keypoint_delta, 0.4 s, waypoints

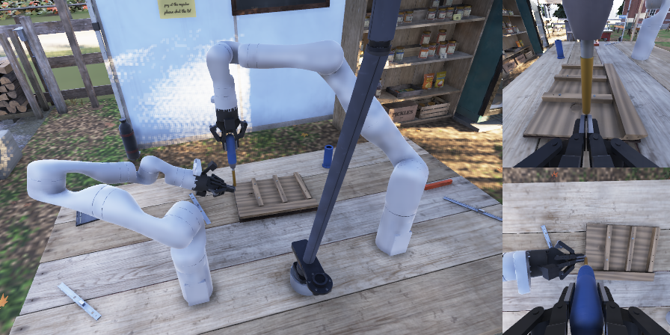R -102 546 968, 1 100 1, 98 -1 21, 32. L -126 746 963, 87 45 18, 21 -1 -98, 2. Camera 1596, -3 56 83, 100 5 0

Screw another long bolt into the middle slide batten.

R500499500510500502491500498 L500500500503500488497500512
